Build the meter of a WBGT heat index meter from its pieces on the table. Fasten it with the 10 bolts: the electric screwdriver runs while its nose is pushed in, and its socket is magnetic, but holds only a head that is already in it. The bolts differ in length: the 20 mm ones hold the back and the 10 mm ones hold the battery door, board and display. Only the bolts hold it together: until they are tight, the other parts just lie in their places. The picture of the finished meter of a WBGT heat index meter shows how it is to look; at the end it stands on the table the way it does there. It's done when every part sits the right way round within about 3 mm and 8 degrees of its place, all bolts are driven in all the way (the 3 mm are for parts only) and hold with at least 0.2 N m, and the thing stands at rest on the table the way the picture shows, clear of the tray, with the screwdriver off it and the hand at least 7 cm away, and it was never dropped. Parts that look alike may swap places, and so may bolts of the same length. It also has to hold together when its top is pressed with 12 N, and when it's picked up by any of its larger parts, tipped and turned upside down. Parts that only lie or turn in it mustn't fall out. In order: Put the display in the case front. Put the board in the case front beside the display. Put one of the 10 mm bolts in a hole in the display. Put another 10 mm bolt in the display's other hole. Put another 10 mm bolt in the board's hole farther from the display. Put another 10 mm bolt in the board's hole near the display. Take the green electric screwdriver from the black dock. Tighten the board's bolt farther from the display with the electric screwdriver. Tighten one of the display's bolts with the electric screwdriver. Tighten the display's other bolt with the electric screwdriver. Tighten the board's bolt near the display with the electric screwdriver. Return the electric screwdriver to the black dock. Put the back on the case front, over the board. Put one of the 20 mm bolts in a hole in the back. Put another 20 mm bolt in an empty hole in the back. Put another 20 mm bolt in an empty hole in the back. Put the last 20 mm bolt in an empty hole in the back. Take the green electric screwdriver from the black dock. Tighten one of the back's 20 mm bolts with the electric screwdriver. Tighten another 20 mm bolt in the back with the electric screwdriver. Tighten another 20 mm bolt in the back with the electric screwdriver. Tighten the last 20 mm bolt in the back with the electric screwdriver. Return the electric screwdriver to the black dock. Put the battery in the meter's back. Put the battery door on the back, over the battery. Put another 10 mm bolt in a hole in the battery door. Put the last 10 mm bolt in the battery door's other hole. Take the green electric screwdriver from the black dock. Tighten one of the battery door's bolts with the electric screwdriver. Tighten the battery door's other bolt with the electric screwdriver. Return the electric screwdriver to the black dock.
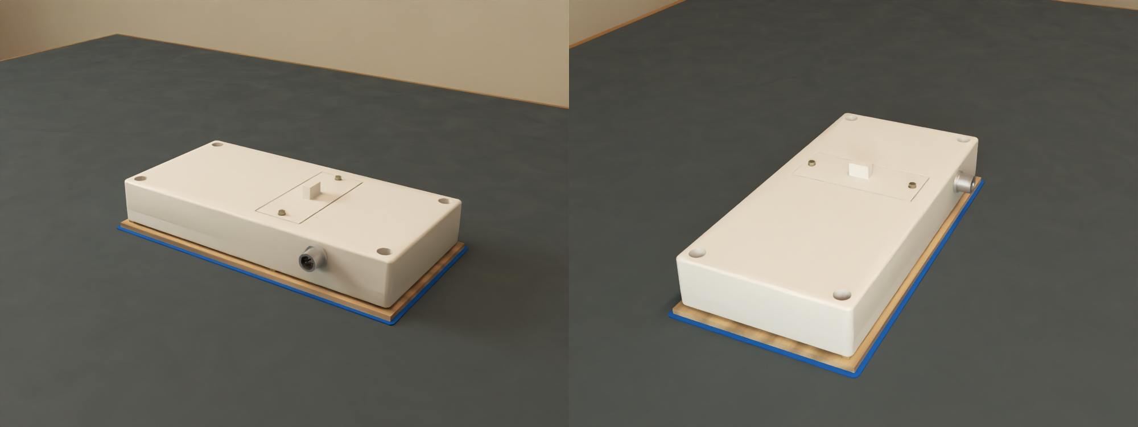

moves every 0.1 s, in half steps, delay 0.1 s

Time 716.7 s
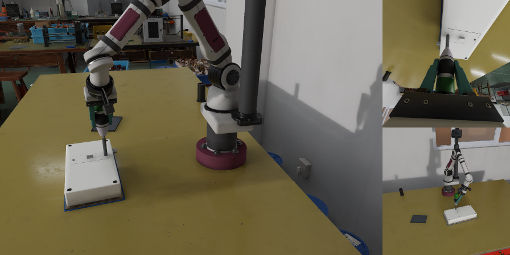C524 R433602474480585549408501460037

hold
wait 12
R500502500
R500500500
R500494500
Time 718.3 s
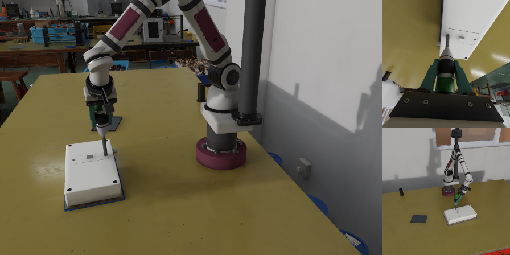C524 R433602474480585549408501460037

R499488501
R500482500
R500472497
R501474501
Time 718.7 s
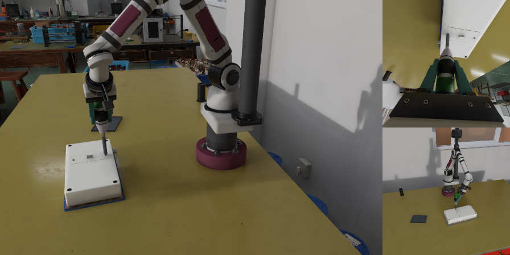C524 R433599475480585548408500460037

R505478510500502500500
R516484530500506500500
R529486554500510500500
R540486577501514499500
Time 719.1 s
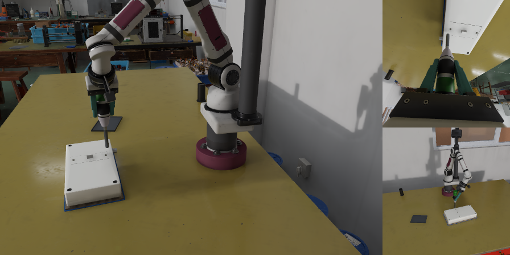C524 R435595479480585548407500463037

R548482593501516499500
R551478598503518500500
R553476599503518500500
R553478599503518500500
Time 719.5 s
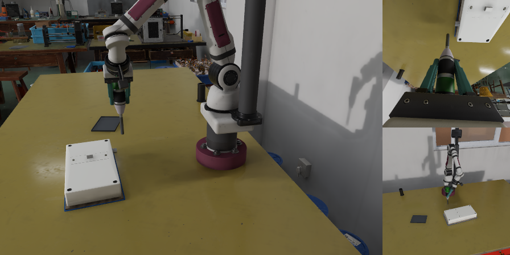C524 R445592497486586550404500473037

R554480601501518499500
R554482601503520497500
R554480598504518498500
R551480598503518500500
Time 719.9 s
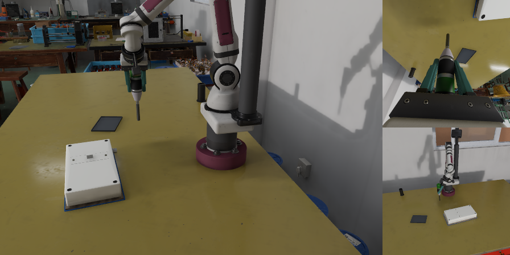C524 R456588518493586551401500486037

R550482600503518500500
R549484601504518498500
R550486600504518498500
R551486598503518500500
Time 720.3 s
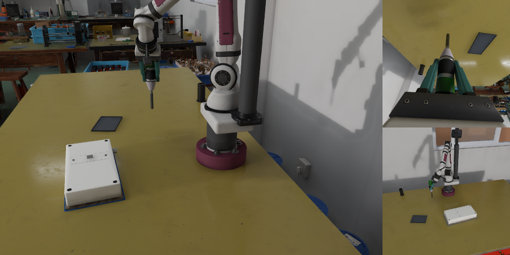C524 R466585539499586551400500498037

R553486599503518500500
R552488604504518498500
R549488604504518498500
R549488604503518497500
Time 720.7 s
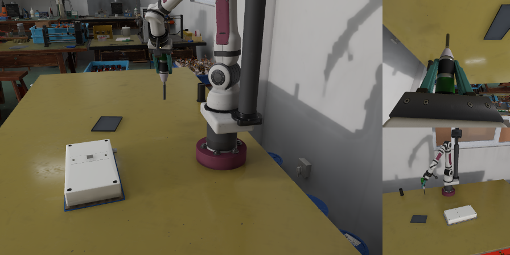C524 R477583559505586551401500510037

R551490601504518498500
R551492601504518498500
R550492600503518500500
R550496602501518499500
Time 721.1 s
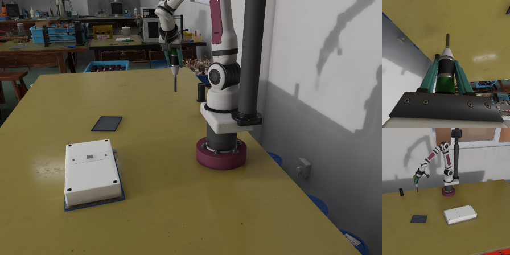C524 R487582580512586550403500523037

R550500602504518498500
R551502601504518498500
R553500599503518500500
R551498598503518500500
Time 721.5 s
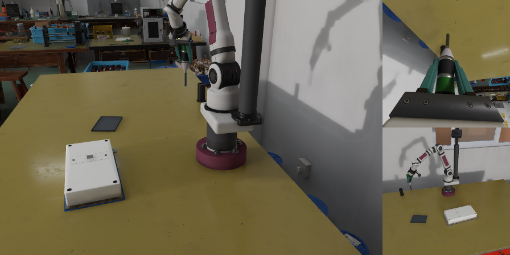C524 R498583600519586548407500536037

R547498600503518500500
R547498600504516498500
R550500600504516498500
R548504595503516500500
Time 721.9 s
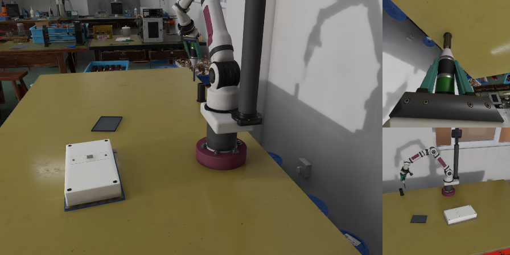C524 R508583620525586545412500547037

R542510587503514500500
R528528564503510500500
R516550536
R505568515
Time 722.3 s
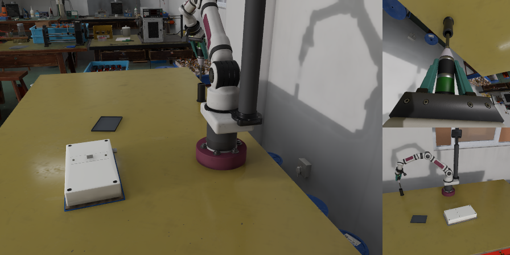C524 R515587635528586543417500555037

R502580504501500499500
R499582499
R497578497
R497562497
